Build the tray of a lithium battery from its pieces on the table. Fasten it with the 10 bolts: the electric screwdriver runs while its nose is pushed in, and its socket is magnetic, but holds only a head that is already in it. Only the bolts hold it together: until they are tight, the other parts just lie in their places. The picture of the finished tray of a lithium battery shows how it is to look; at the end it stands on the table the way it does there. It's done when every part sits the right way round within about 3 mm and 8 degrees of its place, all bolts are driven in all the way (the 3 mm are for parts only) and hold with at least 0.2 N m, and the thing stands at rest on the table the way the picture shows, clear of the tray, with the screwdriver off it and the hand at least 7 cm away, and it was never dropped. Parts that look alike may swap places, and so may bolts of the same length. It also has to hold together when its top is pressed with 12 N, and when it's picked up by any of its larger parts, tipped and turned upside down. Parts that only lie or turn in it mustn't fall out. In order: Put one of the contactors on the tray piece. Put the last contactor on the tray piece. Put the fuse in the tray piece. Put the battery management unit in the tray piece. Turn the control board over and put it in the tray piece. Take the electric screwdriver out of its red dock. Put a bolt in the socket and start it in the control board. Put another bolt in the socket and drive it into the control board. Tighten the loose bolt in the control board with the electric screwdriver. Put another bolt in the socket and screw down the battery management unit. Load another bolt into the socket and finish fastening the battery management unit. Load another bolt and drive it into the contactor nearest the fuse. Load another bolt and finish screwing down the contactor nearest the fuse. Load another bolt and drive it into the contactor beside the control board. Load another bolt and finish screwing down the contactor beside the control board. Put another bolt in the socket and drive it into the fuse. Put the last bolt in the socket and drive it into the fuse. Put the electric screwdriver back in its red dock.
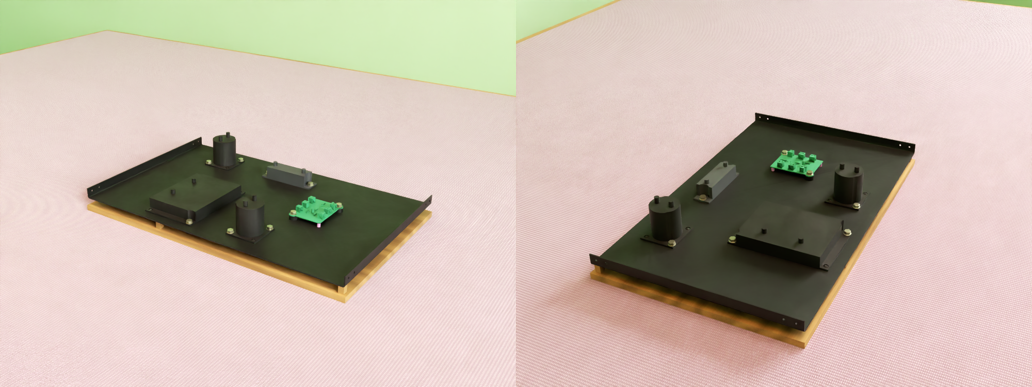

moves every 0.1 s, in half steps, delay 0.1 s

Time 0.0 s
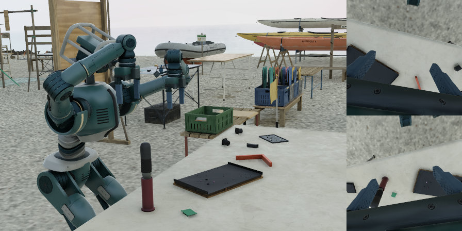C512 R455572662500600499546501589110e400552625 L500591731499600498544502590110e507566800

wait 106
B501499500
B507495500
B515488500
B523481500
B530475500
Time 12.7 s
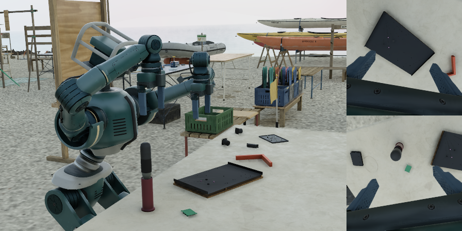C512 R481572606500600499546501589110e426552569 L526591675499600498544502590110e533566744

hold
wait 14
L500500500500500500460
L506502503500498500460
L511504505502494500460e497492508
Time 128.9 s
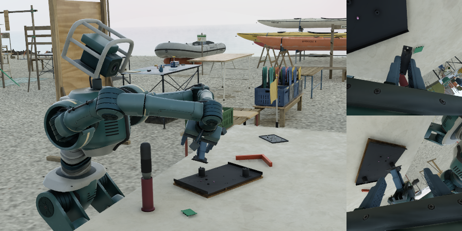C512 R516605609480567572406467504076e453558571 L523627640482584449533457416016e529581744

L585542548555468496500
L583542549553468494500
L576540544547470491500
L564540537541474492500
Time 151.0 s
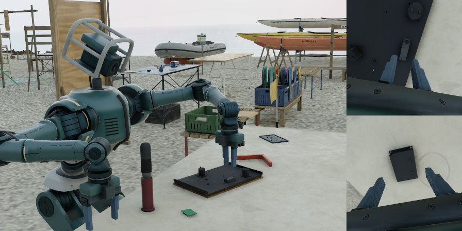C512 R446641541499600499567502574082e373586552 L551637656500600503564502423029e530573726

R509534493500502498500
R509534493
R507534493
R503530494
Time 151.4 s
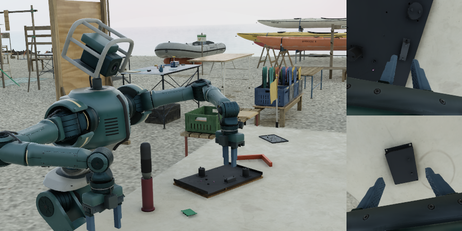C512 R448648539500600499568501573082e375586551 L551637656500600503564502423029e530573726

R500526498
R502522500
R502520500
R500516500
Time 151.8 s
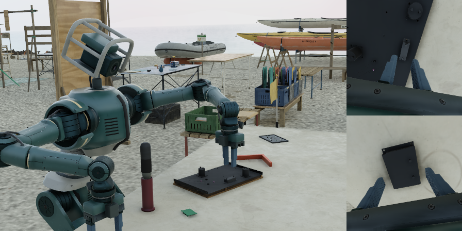C512 R449653539500600499568501573082e376587550 L551637656500600503564502423029e530573726

R498512500
R500508500
R500504500
hold
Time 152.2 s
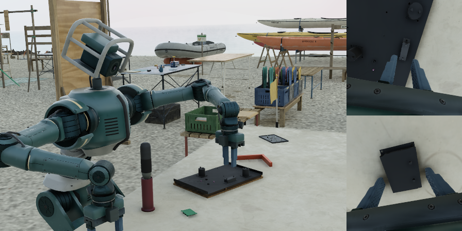C512 R449656539500600499568501573082e376587550 L551637656500600503564502423029e530573726

R500500500500500500460
R500500500500500500460
R500500500500500500460
R500500500500500500460
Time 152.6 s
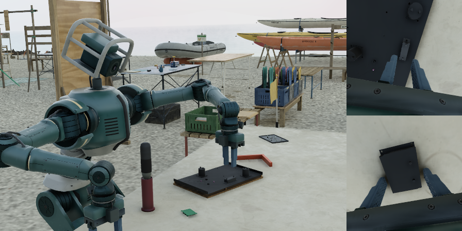C512 R449656539500600499568501573069e376587550 L551637656500600503564502423029e530573726

R500500500500500500460
R500500500500500500490
R500500500500500500490
R500498500500500500490
R500494500
R500484500
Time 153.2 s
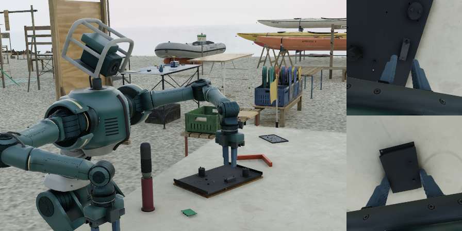C512 R449656539500600499568501573058e376587550 L551637656500600503564502423029e530573726

R500472502
R500454502
R500436500
R500420500
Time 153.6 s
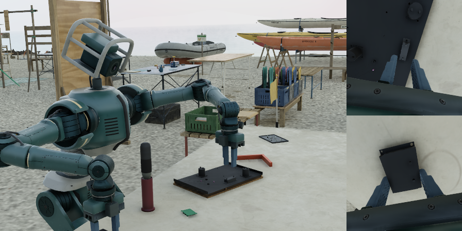C512 R449650539500600499568501573058e375586551 L551637656500600503564502423029e530573726

R500406500
R498396500
R498392500
R498390500
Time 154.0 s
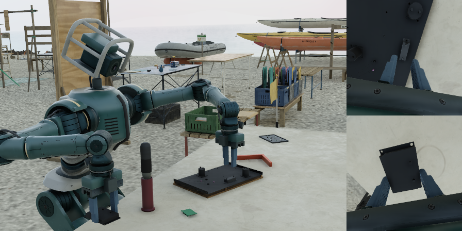C512 R449632539500600499568501573058e375585551 L551637656500600503564502423029e530573726

R500388498500500502500
R500400498
R500420500
R502434502e518470498
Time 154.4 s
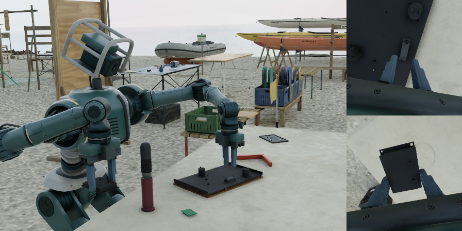C512 R448609538500600499568501573058e380582549 L551637656500600503564502423029e530573726

R502444500e510458501
R502450500e504454504 L500500500
R498458500e501460506
R500466500
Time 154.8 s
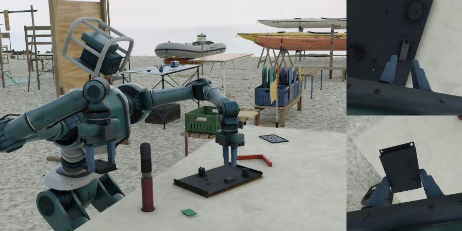C512 R449597539499600499568501573058e382574549 L551637656500600503564502423029e530572726

R500478500
R500490498e500490504
hold
R500498500
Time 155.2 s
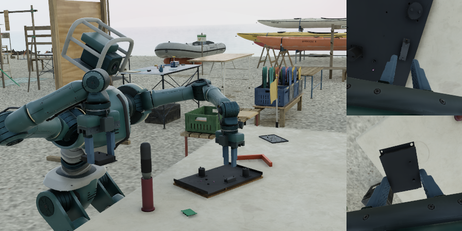C512 R449592538499600499568501573058e383570550 L551637656500600503564502423029e530573726

hold
hold
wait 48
B500501500
B500504500
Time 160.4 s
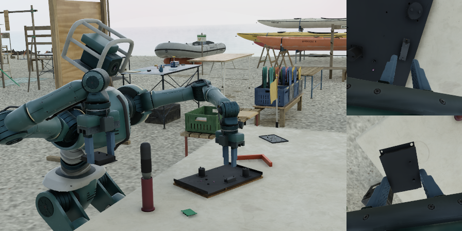C512 R449592538500600499568501573058e383570550 L551637656500600503564502423029e530573726

B500508500
B500511500
B500515500
B500518500
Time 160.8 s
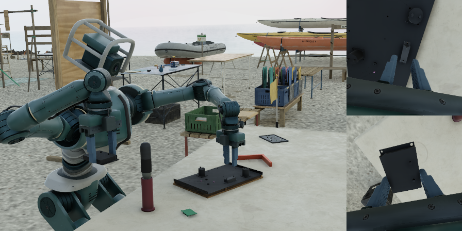C512 R450592541500600499568501573058e384570553 L552637658500600503564502423029e531573729

B500522500
B500525500
B500528500
B500530500
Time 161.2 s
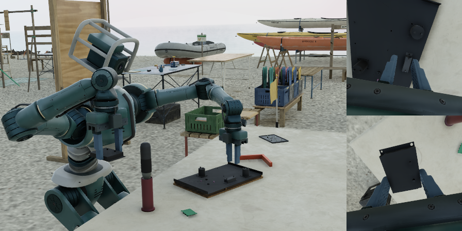C512 R454592550500600499568501573058e389570563 L557637667500600503564502423029e536573739

B500532500
B500534500
B500536500
B500538500
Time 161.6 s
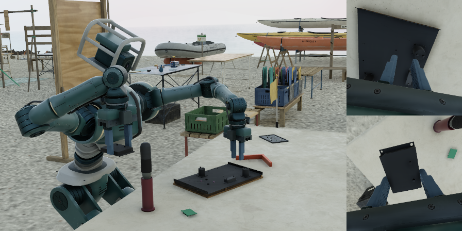C512 R460592561500600499568501573058e394570572 L562637678500600503564502423029e541573749

B500539500
B500540500
B500540500
B500541500
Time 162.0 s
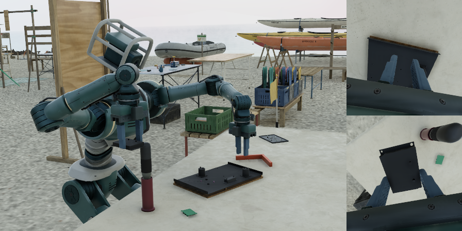C512 R467592575500600499568501573058e401570587 L569637692500600503564502423029e548573763

B500541501
B500540501
B500539500
B500538500
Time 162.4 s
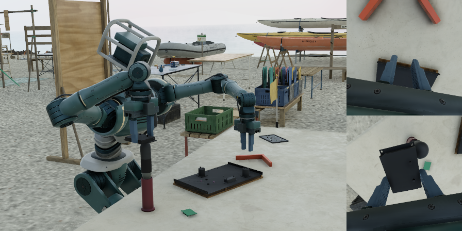C512 R475592591500600499568501574058e408570602 L577637708500600503564502423029e555573779

B500537500
B500535500
B500532500
B500530500
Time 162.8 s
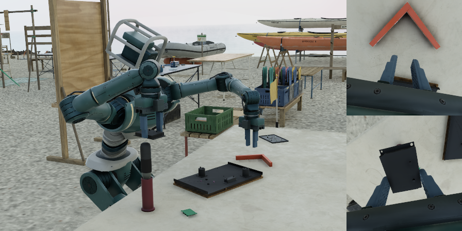C512 R481592605500600499568501573058e415570616 L584637722500600503564502423029e562573793

B500527500
B500525500
B500522500
B500519500
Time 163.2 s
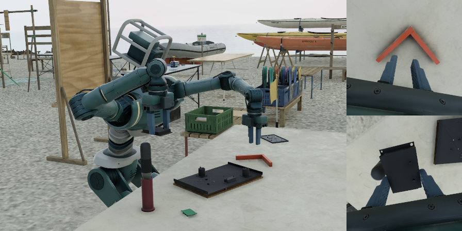C512 R486592615500600499568501573058e420570627 L589637732500600503564502423029e567573803

B501515500
B500511500
B500508500
hold
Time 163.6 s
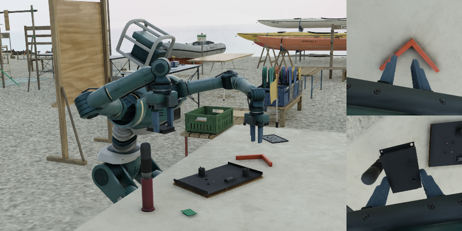C512 R489592621499600499568501573058e423570633 L592637738500600503564502423029e570573809

R500500500
hold
hold
hold
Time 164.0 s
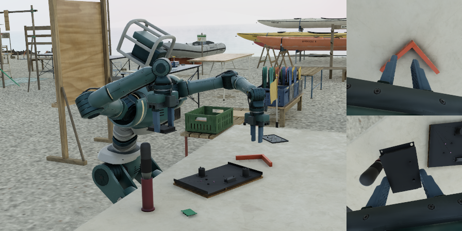C512 R490592622500600499568501573058e424570633 L592637739500600503564502423029e571573810

hold
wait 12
R506504505
R511510511
R520518522500502500500
